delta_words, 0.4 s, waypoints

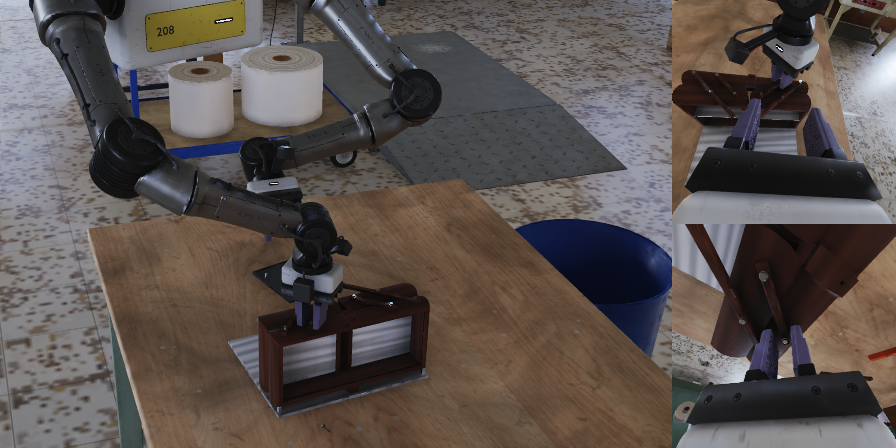R -20 994 1547, 0 100 0, 93 0 -37, 19. L -74 900 1702, 31 36 -88, -94 0 -34, 54. Base. Camera 1174, 1 46 89, 100 -2 0

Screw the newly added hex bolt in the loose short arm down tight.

R up 1 near 1 ccw 55 close 10 L right 0 B500500500
